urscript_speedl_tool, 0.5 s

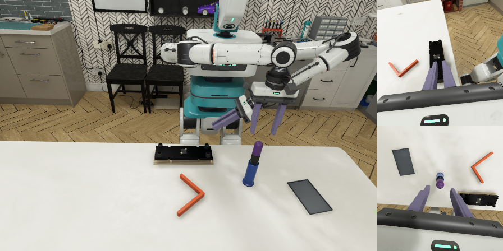R 272 448 613, 0 100 -1, -100 0 6, 60. L 136 552 775, -79 62 -3, -3 0 100, 14. Base. Camera 718, 2 58 81, 100 -4 0

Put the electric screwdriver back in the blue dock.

halt
